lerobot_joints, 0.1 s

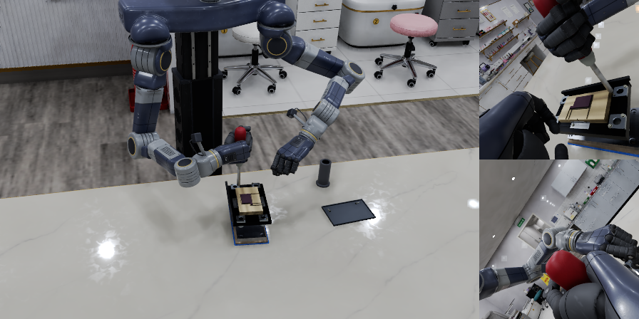R joints 48 13 -58 93 108 -91 9, 306 15 267, -77 63 10, 64 77 8, 0, tips 35 63 103, 20 36 71, 6 36 68, -9 32 63, -22 31 60. L joints 69 61 -100 108 90 -44 -40, 420 90 152, 11 -27 -96, -36 89 -29, 6, tips 18 -32 106, 18 -62 108, 7 -44 74, -10 -40 66, -21 -39 60. Torso joints 590. Base. Camera 1620 -558 1149, -76 32 -57, 38 93 2
{"right_j1.pos": 47.8, "right_j2.pos": 12.6, "right_j3.pos": -58.1, "right_j4.pos": 92.7, "right_j5.pos": 108.3, "right_j6.pos": -91.1, "right_j7.pos": 9.1, "right_grip.pos": 0, "right_thumb_x.pos": 35.2, "right_thumb_y.pos": 62.6, "right_thumb_z.pos": 102.9, "right_index_x.pos": 19.7, "right_index_y.pos": 35.6, "right_index_z.pos": 70.9, "right_middle_x.pos": 5.8, "right_middle_y.pos": 36.3, "right_middle_z.pos": 68.3, "right_ring_x.pos": -9.1, "right_ring_y.pos": 32.3, "right_ring_z.pos": 62.9, "right_little_x.pos": -22.0, "right_little_y.pos": 31.4, "right_little_z.pos": 60.2, "left_j1.pos": 69.1, "left_j2.pos": 60.7, "left_j3.pos": -100.3, "left_j4.pos": 108.1, "left_j5.pos": 89.9, "left_j6.pos": -43.8, "left_j7.pos": -39.5, "left_grip.pos": 6, "left_thumb_x.pos": 17.6, "left_thumb_y.pos": -32.1, "left_thumb_z.pos": 106.3, "left_index_x.pos": 17.9, "left_index_y.pos": -61.9, "left_index_z.pos": 107.8, "left_middle_x.pos": 6.6, "left_middle_y.pos": -43.5, "left_middle_z.pos": 73.7, "left_ring_x.pos": -10.3, "left_ring_y.pos": -40.2, "left_ring_z.pos": 65.8, "left_little_x.pos": -21.1, "left_little_y.pos": -38.8, "left_little_z.pos": 59.7, "t1.pos": 589.6, "forward.pos": 0.0, "left.pos": 0.0, "turn_left.pos": 0.0}

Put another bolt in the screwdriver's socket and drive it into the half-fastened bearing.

{"right_j1.pos": 48.0, "right_j2.pos": 12.0, "right_j3.pos": -58.1, "right_j4.pos": 92.9, "right_j5.pos": 108.1, "right_j6.pos": -91.3, "right_j7.pos": 8.9, "right_grip.pos": 0, "right_thumb_x.pos": 34.0, "right_thumb_y.pos": 64.5, "right_thumb_z.pos": 102.1, "right_index_x.pos": 21.8, "right_index_y.pos": 44.6, "right_index_z.pos": 54.8, "right_middle_x.pos": 5.4, "right_middle_y.pos": 45.1, "right_middle_z.pos": 57.0, "right_ring_x.pos": -10.2, "right_ring_y.pos": 43.5, "right_ring_z.pos": 54.2, "right_little_x.pos": -21.9, "right_little_y.pos": 40.3, "right_little_z.pos": 50.0, "left_j1.pos": 69.2, "left_j2.pos": 60.7, "left_j3.pos": -100.3, "left_j4.pos": 108.2, "left_j5.pos": 89.8, "left_j6.pos": -43.8, "left_j7.pos": -39.5, "left_grip.pos": 6, "left_thumb_x.pos": 17.9, "left_thumb_y.pos": -31.2, "left_thumb_z.pos": 106.8, "left_index_x.pos": 17.9, "left_index_y.pos": -61.7, "left_index_z.pos": 107.8, "left_middle_x.pos": 6.5, "left_middle_y.pos": -43.6, "left_middle_z.pos": 73.9, "left_ring_x.pos": -10.4, "left_ring_y.pos": -40.2, "left_ring_z.pos": 65.7, "left_little_x.pos": -20.9, "left_little_y.pos": -38.7, "left_little_z.pos": 59.7, "t1.pos": 589.5, "forward.pos": 0.0, "left.pos": 0.2, "turn_left.pos": 0.0}
